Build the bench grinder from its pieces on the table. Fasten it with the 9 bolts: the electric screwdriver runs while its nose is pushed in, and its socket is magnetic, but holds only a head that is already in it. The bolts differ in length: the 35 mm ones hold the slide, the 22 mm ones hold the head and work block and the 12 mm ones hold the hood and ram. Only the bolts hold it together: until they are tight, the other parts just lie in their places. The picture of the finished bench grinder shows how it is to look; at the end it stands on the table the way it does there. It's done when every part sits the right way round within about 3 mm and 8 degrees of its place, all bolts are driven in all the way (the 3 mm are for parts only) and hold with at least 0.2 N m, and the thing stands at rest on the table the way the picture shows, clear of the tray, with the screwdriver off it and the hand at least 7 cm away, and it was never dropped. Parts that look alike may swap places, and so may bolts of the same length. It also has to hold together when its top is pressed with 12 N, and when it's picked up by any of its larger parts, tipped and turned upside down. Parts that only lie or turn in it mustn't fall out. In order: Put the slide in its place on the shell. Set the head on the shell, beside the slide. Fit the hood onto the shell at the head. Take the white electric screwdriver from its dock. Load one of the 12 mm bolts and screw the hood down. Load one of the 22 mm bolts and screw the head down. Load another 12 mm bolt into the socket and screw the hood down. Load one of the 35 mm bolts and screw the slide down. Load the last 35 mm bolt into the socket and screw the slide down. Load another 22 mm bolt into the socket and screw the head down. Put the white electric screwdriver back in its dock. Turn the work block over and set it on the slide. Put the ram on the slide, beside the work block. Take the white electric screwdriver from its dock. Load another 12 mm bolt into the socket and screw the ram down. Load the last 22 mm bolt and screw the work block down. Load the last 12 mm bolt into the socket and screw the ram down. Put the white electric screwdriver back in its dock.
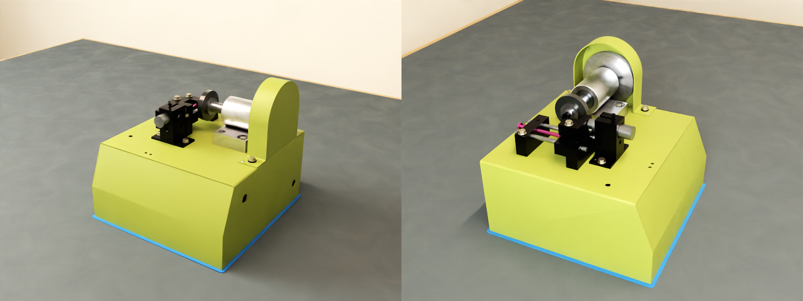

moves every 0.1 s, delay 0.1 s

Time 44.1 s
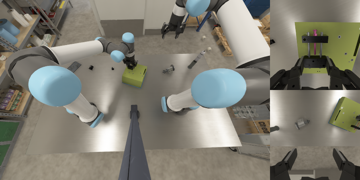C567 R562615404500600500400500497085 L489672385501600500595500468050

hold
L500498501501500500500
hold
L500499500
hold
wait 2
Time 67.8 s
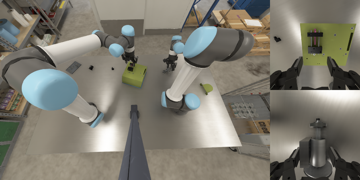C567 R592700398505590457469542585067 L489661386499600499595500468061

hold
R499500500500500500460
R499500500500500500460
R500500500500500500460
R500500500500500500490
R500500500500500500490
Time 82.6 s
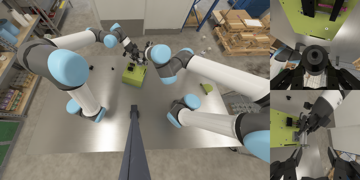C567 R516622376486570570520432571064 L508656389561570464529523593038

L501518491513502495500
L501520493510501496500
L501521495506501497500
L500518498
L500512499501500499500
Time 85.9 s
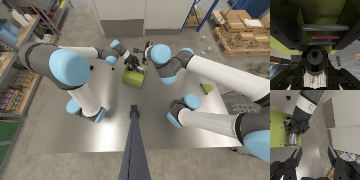C567 R516622376486569570520432571064 L509676384567571477533500595038

L500500500500500500500
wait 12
L500500500500500500515
L500500500500500500509
hold
hold
hold
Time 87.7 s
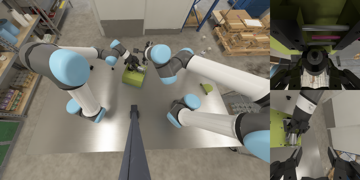C567 R516622376486569570520432571064 L509676384567571477533500595047

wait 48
R506502499499500500500 L497496501
R515506497497499499500 L490489504
R528510495494499498500 L484480506
R540514494492499498500 L482472506
R547516494491498497500 L484469505
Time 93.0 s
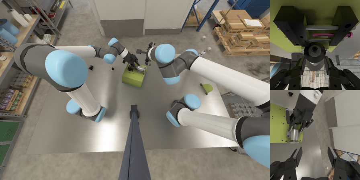C567 R523625375486573567518435574064 L505671386567571477532500595047

R550517495490498497500 L490470503
R552518498489498497500 L495474502
R552518502489498496500 L498480500
R551518505489498496500 L500487500
R550518507489498497500
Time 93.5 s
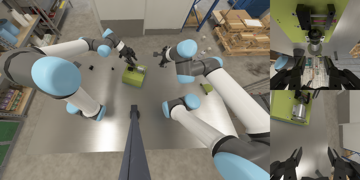C567 R550634373488584552512449585064 L500656387567571477532500595047

R550517508489498497500
R551518509489499496500
R551518509489499496500
R551518508489498496500
R552518505489498496500
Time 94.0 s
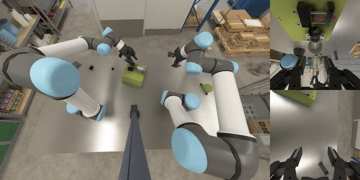C567 R577644377491593534506466594064 L500655387567571477532500595047

R552517501489498496500
R551517496489498496500
R552517491489498496500
R551516486489498496500
R549515482490499496500
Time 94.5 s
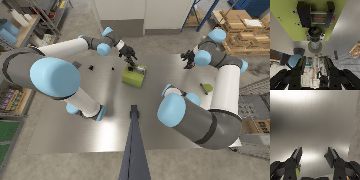C567 R606654376494599515500485599064 L500655387567571477532500595047

R550515480492499496500
R550515481493499496500
R549515481495499497500
R548516480497500498500
R548515480498500498500
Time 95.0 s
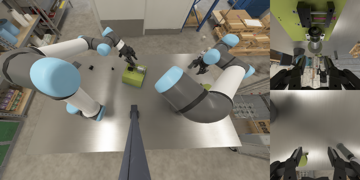C567 R633662366498600502497498600064 L500655387567571477532500595047

R549515481
R548515481
R548517480
R546517480
R543516480
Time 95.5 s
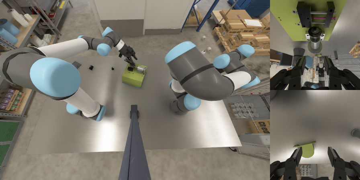C567 R659671355498600500497499600064 L500655387567571477532500595047

R538515482
R533514484
R526511487
R519508491
R512505495
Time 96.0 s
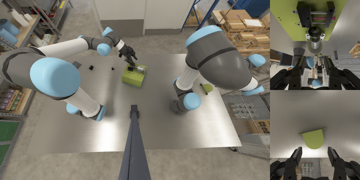C567 R678678345498600501497499600064 L500655387567571477532500595047

R505502498
hold
hold
hold
hold
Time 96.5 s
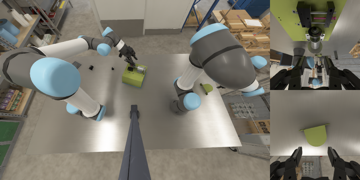C567 R681680344499600500497500600064 L500655387567571477533500595047

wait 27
R500500500500501500460
R500501498500505500460
R498502495500511500460
R497503493500518500484
R496504492500522500500
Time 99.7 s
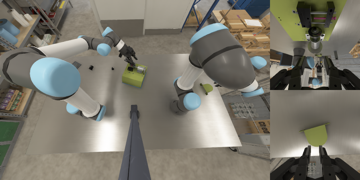C567 R681680343499600500506500600024 L500655387567571477533500595047

R495505491500524500500
R495506491500526500500
R495506490499527500500
R496505490499526500500
R496505490500526500500
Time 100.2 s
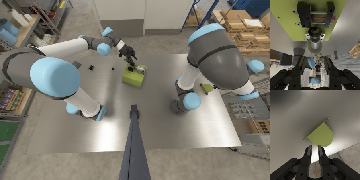C567 R678683338499600500550500586016 L500655387567571477533500595047

R495506490500526500500
R495506490500526500500
R495506491500526499500
R495508491499524500500
R496510492499521500500
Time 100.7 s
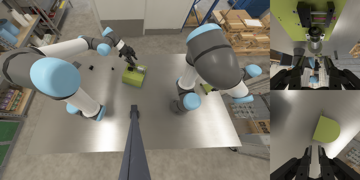C567 R675687332500600500588500547016 L500655387567571477533500595047

R497515494500517500500
R498518495500512500500
R498518497500507500500
R500514499
R500508500
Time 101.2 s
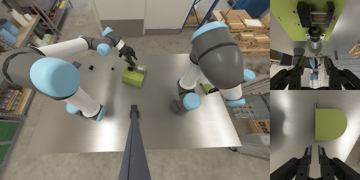C567 R674694329499600500597501525016 L500655387567571477533500595047

hold
hold
hold
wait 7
R500503500
R501508500
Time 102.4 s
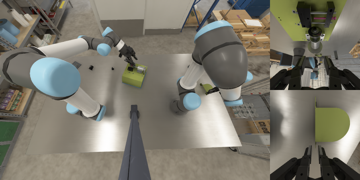C567 R674696329500600500597500525016 L500655387567571477533500595047

R501513500
R501515500
R500514501
R500511501
R500506500
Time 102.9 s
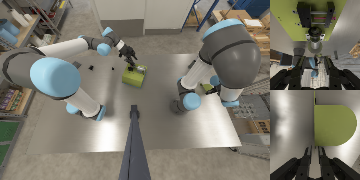C567 R674703329499600500597501525016 L500655387567571477533500595047

R500502500
hold
hold
hold
R500500500500499500484
hold
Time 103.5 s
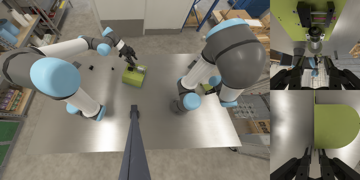C567 R674704329500600500597500525016 L500655387567571477533500595047

hold
hold
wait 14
R500495500 L502495500498498502493
R500484501501500500500 L505487499493495505500
R503471505502498499500 L509477498488492509500
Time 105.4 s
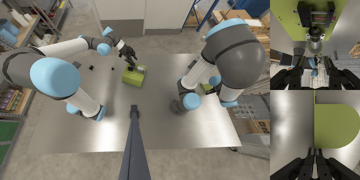C567 R674704329500600500597500526002 L500654387566571477531502595047

R506461510503495499500 L512468498484490512500
R508454515504492500500 L515462498481488514500
R511452519505490500500 L516461497479487515500
R513452522506489500500 L516460497479487516500
R513452525506488500500 L516459498479486516500
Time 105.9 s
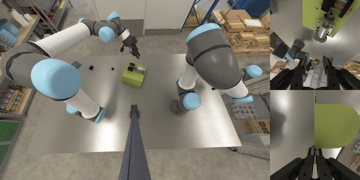C567 R678683335501600505593497536002 L507637386555576467507535593040

R513453525506488499500 L516459498478486516500
R514453524507488499500 L516459497478487515500
R513454523507488500500 L517463496479487514500
R512452524507488500500 L518466494479487514500
R508453527507487499500 L518475491481489512500
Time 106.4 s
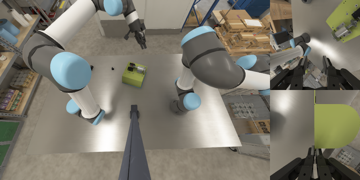C567 R685657348501599516583490555002 L516615384544575451469564570040

R501455529508486499500 L518489487486492509500
R489463532508485499500 L516501485491496506500
R476474534508486499500 L511509488495499502500
R465484535508486499500 L507510492
R459493533507487499500
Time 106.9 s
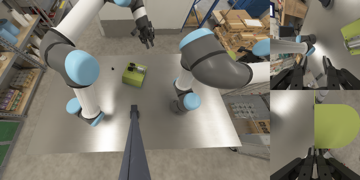C567 R681636365498596528566480573002 L524610378539570440451571550040

R456498532507487500500
R456500531507488500500
R456501531507488500500 L500500500
R456499530507488499500
R455498530507488499500
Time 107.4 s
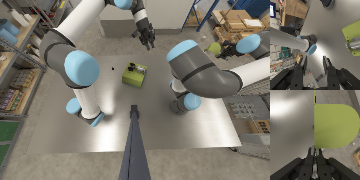C567 R656635384491592538545470584002 L525611377540569440451571550040

R455499531507488499500
R454500528507488500500
R451499525507487500500
R449499520507487499500
R448499515507487499500
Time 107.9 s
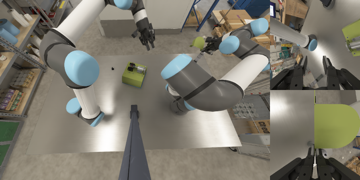C567 R630634398483588545524459588002 L525611377540569440451571550040

R447499509507488500500
R446499503507488500500
R447500499507488500500
R445499497507487500500
R445500495506487500500
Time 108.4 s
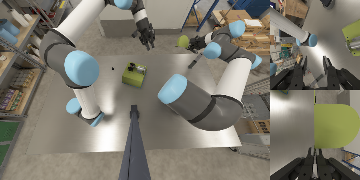C567 R605634402475583550505450586002 L525611377540569440451571550040

R446500495506488500500
R446499495506488500500
R446498494506487500500
R449498487507487499500
R453498477507486499500
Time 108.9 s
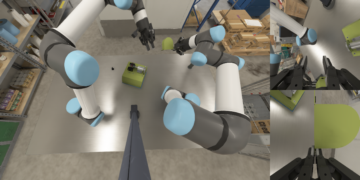C567 R575634399465578551484441579002 L525611377540569440451571550040

R461497468507486500500
R472496463506487500500
R481496462505488500500
R489497465504490500500
R494498472502493500500
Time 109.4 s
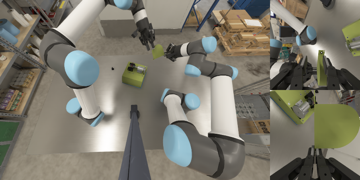C567 R556632382455573552465432565002 L525611377540569440451571550040

R496497479501495500500
R498498487500496500500
R499499495
hold
hold
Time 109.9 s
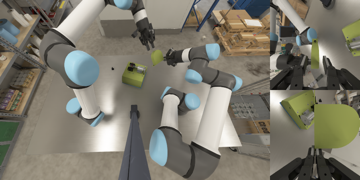C567 R554631372451571550460430560002 L525611377540569440451571550040

hold
hold
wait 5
R500499500500500501500
hold
hold
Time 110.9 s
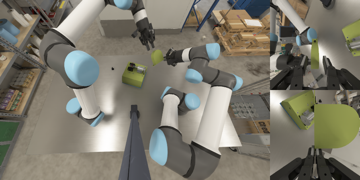C567 R554631372450571550460430560002 L525611377540569440451571550040

hold
L501501499
L503505496500499499500
L505510492
L507513489500499499500
L508513488
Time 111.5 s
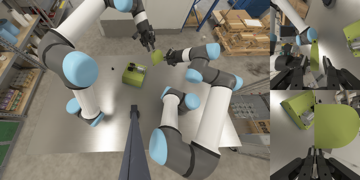C567 R554631372450571550460430560002 L526614375541569440451572550040

L508512488
L506509491500500500500
L503504496
hold
L500500500
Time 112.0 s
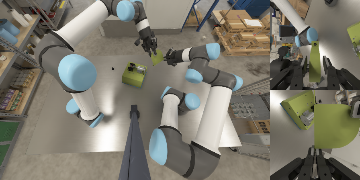C567 R554631372450571550460430560002 L530619370541569440451572549040

hold
hold
L500500500500500500460
hold
hold
hold
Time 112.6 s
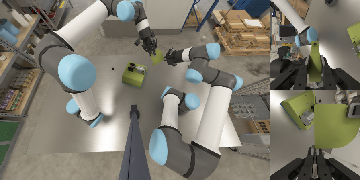C567 R554631372450571549460431560002 L530619370541569440451572549025

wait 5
R500500500501500500514
R500500500501500500507
R500500500500500500500
hold
hold
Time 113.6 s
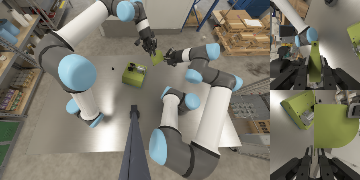C567 R554631372450571550460430559013 L530619370541569440451572549025

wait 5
R500499499
R503496497
R506493495
R507490493
R507489493
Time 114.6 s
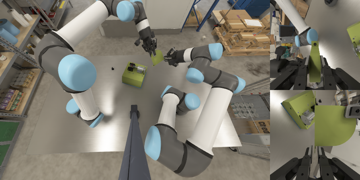C567 R556629370451571550460430559013 L530619370541569440451572549025

R504493496
hold
hold
R501500500
hold
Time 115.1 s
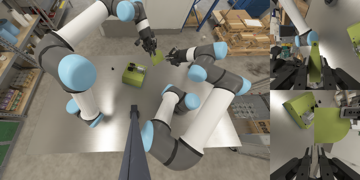C567 R557627369450571550460430559013 L530619370541569440451572549025

R500500500
hold
hold
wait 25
R502497498 L498499502
R506492495 L495497505502498502500
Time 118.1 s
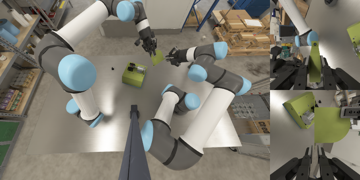C567 R557627369450571550460430559013 L530619370541569440451572549025

R508489493 L494500506504496505500
R508489493 L494506504507494508500
R506491494 L494513503509492511500
L494515501511491512500
L494516500511491512500
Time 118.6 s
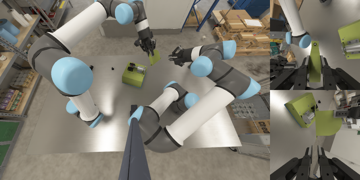C567 R561622366451571551460430559013 L526623372536580452437559550025

L494517500511491512500
L495517500511491512500
L495517500511491512500
L494516500511491512500
L494516500511491513500
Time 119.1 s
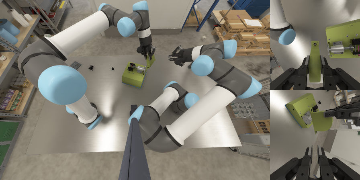C567 R561622366450571550460430559013 L523632373523594474418533547025

L495516499511491512500
L495517500511492511500
L495516500510493510500
L496517499508493509500
L497516499505495507500
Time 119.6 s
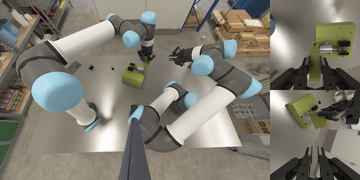C567 R561622366450571550460430559013 L521641373505600495407507537025

L498516500503498504500
L499512500502499502500
L500506499
hold
hold
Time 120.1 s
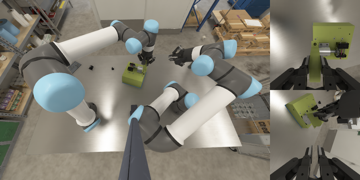C567 R561622366450571550460430559013 L520647373499600499406500533025

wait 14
L500501500
L500507500
L500515499501499500500
L500520499
L500522500
